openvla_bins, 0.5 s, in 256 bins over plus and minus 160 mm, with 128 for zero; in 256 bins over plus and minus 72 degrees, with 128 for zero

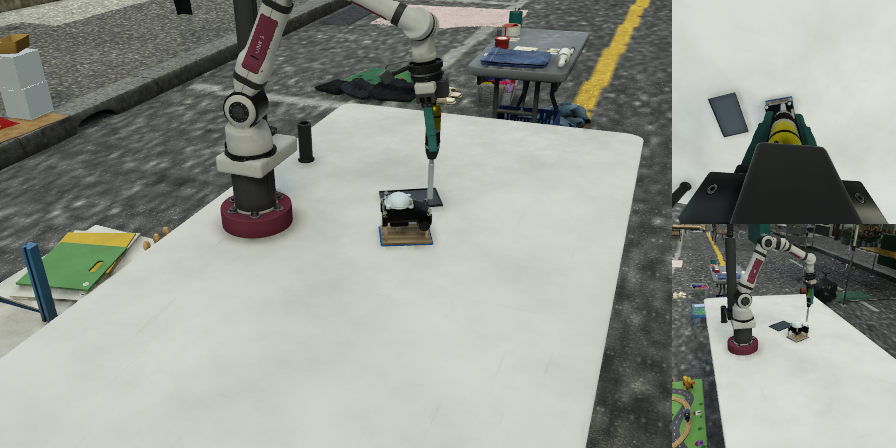R 207 -173 1449, 17 88 45, -26 48 -84, 31. Camera 1535, -4 -88 -47

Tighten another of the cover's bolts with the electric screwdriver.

129 133 118 128 128 128 1
